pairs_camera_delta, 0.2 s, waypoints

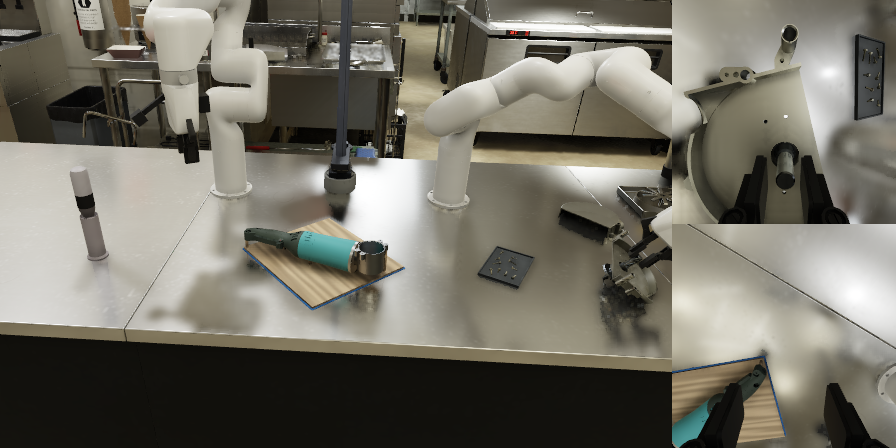R -332 -169 1148, -2 88 48, -45 -44 78, 60. L 682 66 1130, -62 64 45, -66 -74 14, 25. Camera 674, 3 -88 -48

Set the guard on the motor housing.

R: position x=+0 y=+0 z=+0 | L: position x=-4 y=+3 z=+2
